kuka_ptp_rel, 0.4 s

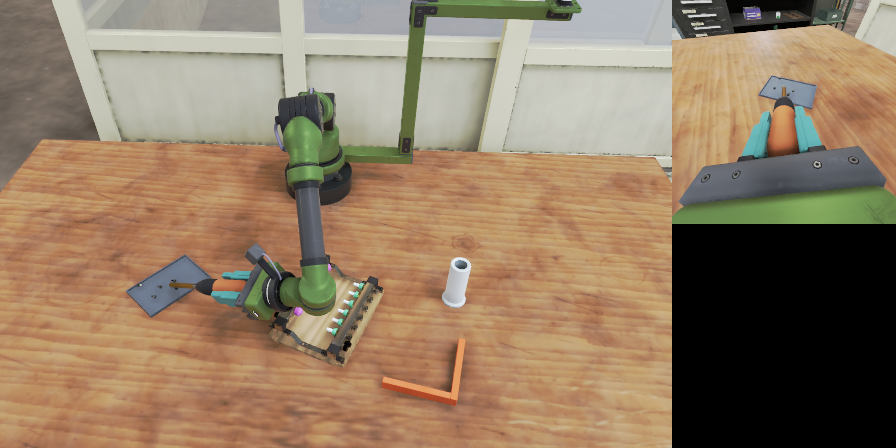R joints 1 56 10 75 -101 121 -93, 442 -139 97, -37 -83 -41, -93 31 20, 32. Camera 1109 109 884, -74 -4 -68, -6 100 0

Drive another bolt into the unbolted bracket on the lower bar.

PTP_REL {A1 -0.07, A2 1.59, A3 -0.29, A4 -0.43, A5 0.05, A6 -0.52, A7 0.61}
GRIP(15.5)
